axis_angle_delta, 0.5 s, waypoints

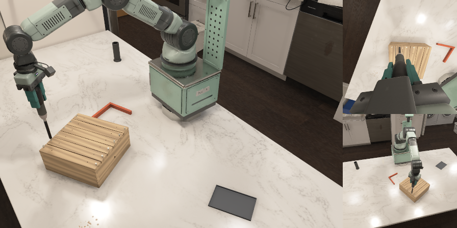R 601 -48 289, -1 1 -100, -73 -69 0, 34. Camera 762 914 913, -48 -62 -62, -79 61 0

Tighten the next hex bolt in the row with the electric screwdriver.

position: 0.0 0.0 -0.9; rotation: -0.91 0.27 -0.33 0.1; gripper: 0.0
